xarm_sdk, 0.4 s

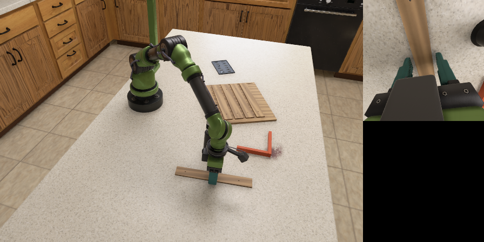R 408 -342 17, 0 0 -100, -10 99 0, 51. Camera 465 -930 772, -22 72 -66, 95 30 1
arm.set_servo_cartesian([408.3, -342.0, 16.6, 180.0, 0.0, -174.2])
arm.set_gripper_position(464)

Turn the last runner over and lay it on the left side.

arm.set_servo_cartesian([408.6, -342.0, 13.4, 180.0, 0.0, -174.2])
